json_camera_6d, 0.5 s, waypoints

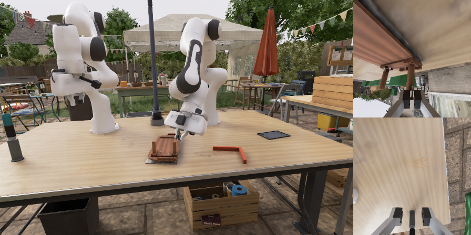R -398 -64 738, 3 97 25, -14 25 -96, 30. L 12 86 806, -39 88 -28, 81 18 -56, 6. Camera 380, -3 -97 -25
{"right": {"position": [-0.398, -0.064, 0.738], "rotation": [0.990, 0.004, -0.141, -0.137, 0.252, -0.958], "gripper": 0.030}, "left": {"position": [0.012, 0.086, 0.806], "rotation": [0.437, 0.445, 0.782, 0.813, 0.178, -0.555], "gripper": 0.006}}

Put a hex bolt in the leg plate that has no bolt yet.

{"right": {"position": [-0.398, -0.064, 0.738], "rotation": [0.990, 0.004, -0.141, -0.137, 0.252, -0.958], "gripper": 0.030}, "left": {"position": [0.012, 0.102, 0.810], "rotation": [0.432, 0.447, 0.783, 0.814, 0.180, -0.552], "gripper": 0.000}}
